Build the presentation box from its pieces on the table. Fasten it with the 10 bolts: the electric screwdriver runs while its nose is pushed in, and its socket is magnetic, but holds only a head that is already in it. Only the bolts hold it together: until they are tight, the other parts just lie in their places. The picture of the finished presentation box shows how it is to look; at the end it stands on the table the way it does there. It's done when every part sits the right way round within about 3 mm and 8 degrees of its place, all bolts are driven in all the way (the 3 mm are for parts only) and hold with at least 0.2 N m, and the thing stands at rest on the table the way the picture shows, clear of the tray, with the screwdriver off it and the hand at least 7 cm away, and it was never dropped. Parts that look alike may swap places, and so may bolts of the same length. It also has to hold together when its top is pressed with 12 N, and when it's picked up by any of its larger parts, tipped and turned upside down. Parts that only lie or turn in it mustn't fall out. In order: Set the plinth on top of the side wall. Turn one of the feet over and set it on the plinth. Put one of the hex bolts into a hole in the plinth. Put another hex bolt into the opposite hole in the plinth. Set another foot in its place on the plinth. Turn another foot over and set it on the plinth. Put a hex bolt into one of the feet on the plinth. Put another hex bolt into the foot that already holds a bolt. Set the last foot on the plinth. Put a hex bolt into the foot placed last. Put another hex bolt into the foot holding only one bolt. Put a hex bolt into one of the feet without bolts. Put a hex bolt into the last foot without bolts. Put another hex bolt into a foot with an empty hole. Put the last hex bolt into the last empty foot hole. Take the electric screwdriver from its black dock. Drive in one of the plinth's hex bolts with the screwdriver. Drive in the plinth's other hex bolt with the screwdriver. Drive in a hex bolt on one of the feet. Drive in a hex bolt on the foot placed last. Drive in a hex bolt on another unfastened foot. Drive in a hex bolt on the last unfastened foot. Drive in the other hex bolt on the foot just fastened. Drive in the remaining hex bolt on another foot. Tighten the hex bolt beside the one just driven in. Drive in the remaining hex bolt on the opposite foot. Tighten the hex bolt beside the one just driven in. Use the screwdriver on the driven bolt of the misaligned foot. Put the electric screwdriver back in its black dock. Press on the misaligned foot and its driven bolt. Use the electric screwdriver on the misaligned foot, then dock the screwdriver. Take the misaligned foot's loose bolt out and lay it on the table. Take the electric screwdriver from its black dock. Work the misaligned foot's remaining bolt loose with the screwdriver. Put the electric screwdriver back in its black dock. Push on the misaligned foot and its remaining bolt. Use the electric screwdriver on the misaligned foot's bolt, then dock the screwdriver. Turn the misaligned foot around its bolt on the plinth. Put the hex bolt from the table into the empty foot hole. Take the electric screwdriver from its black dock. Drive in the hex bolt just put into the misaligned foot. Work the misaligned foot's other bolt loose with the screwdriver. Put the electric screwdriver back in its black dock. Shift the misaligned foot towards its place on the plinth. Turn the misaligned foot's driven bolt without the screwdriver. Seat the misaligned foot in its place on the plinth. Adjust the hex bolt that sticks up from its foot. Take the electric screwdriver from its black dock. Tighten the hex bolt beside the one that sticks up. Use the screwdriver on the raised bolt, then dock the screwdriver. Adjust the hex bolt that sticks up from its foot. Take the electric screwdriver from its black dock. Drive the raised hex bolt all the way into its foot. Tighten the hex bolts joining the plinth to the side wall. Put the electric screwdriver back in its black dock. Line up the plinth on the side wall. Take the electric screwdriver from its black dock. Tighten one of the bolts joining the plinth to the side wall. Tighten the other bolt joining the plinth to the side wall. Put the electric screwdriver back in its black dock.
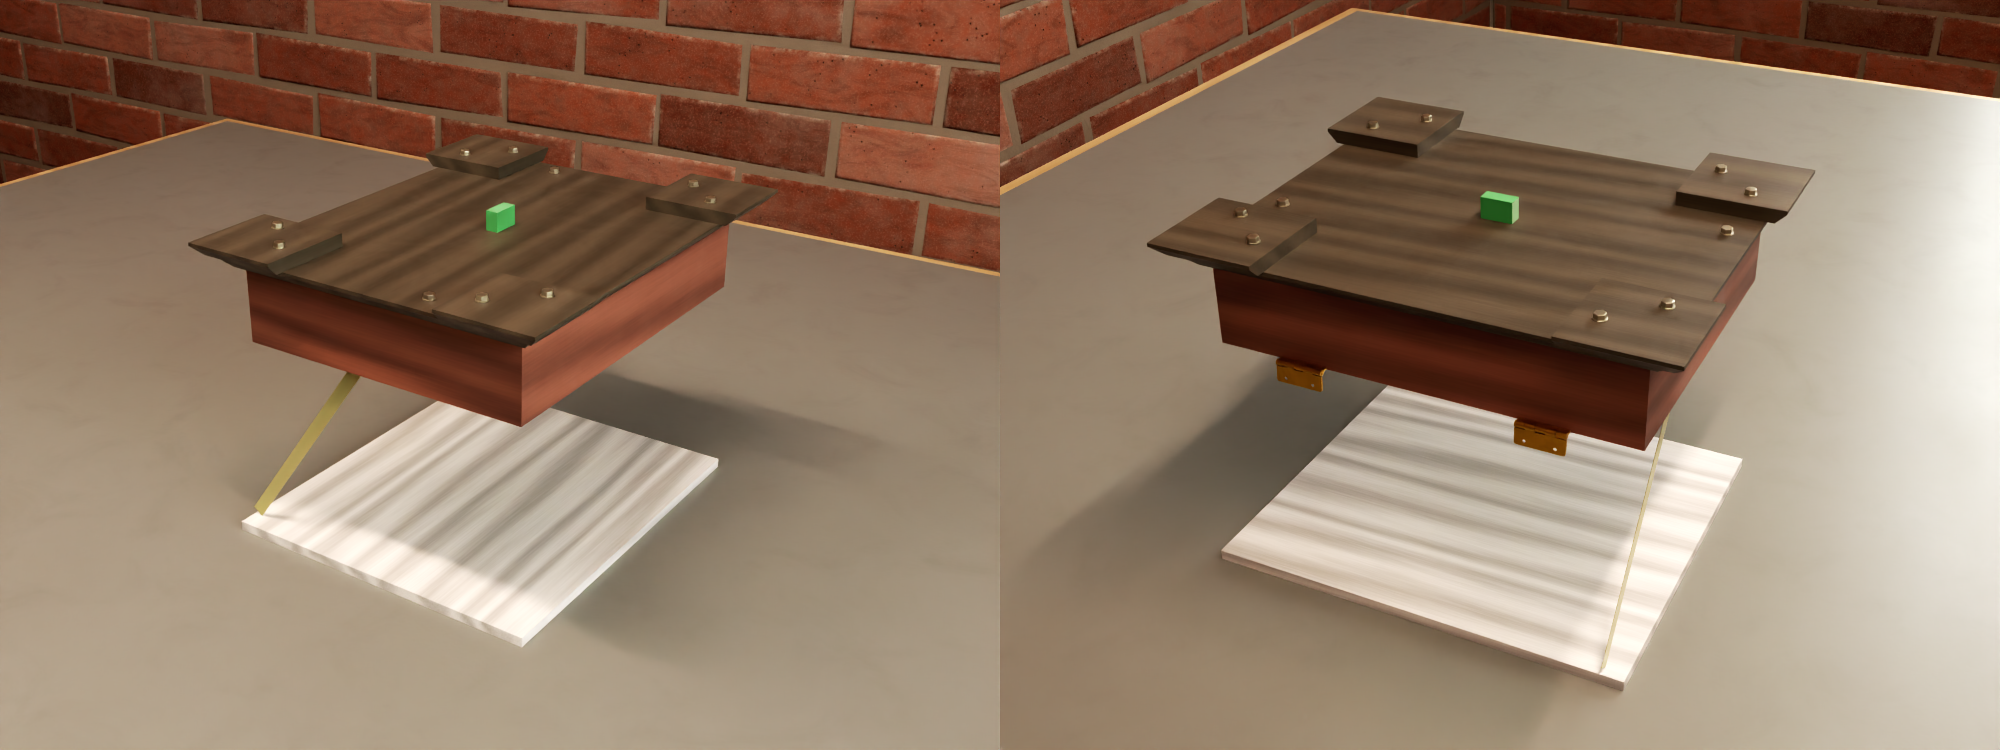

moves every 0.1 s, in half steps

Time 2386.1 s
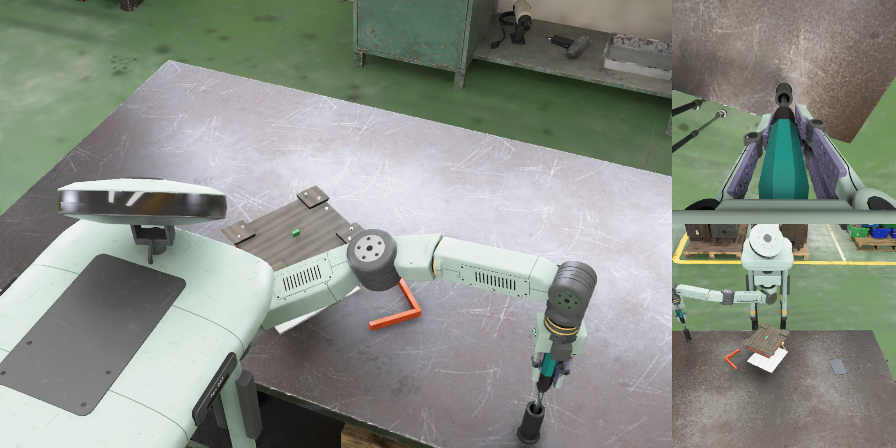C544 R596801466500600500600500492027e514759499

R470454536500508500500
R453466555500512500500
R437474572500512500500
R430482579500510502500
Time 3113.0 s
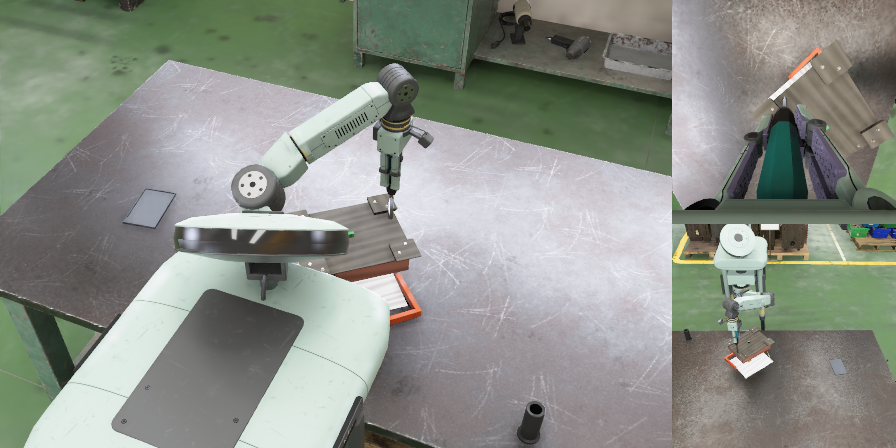C544 R528779584500600501458501409027e456752540

hold
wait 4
R502502500500496500500
R502502502500462500500
R500502502500420500500
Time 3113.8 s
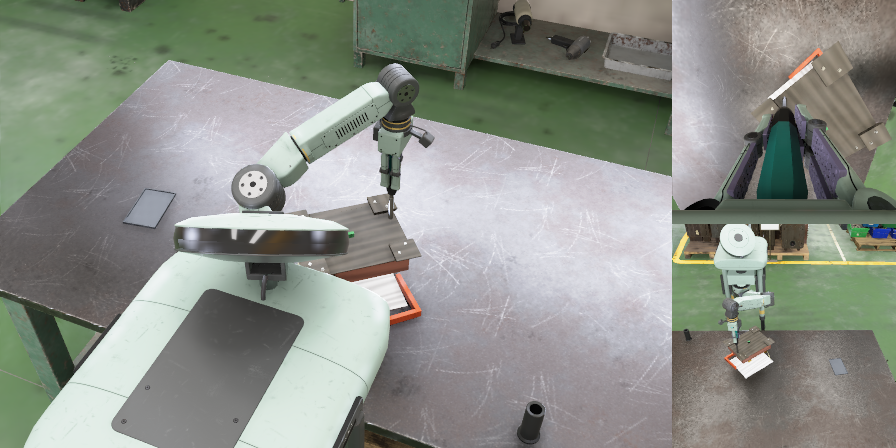C544 R528779584500600501466501406027e457752540

R500502502500392500500
R500502502502386500500
R500502502500386500500
R498502502500384498500
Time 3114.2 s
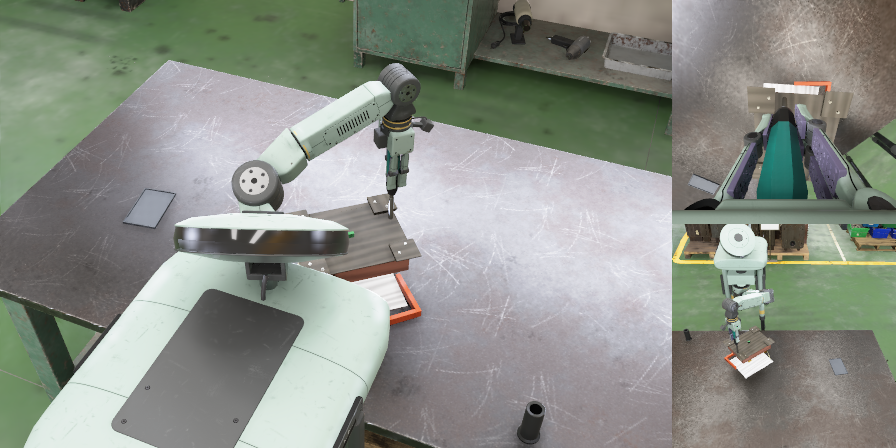C544 R528779584499600500543501410027e457747538

R498502502500386500500
R500502502500388500500e501490494
R500502500500384500500
R498502500500386500500e499496496
